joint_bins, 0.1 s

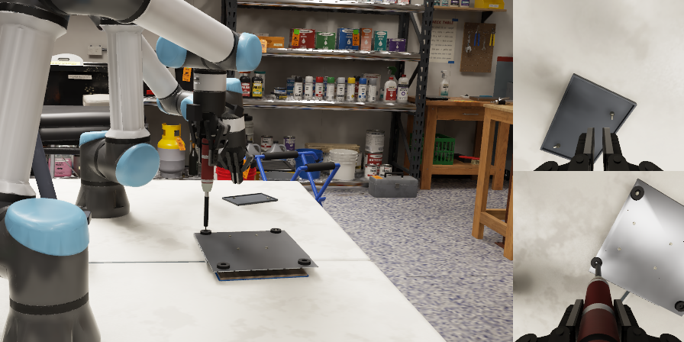R joints 50 15 92 107 90 17, 332 116 222, 0 0 -100, 55 -84 0, 32. L joints -35 -2 140 148 92 17, 450 543 82, 13 14 -98, -79 61 -2, 8. Camera 232 -1391 485, 14 97 -19, 99 -13 4

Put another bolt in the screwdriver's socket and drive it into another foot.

128 128 128 128 128 128 66 126 135 134 150 130 125 27
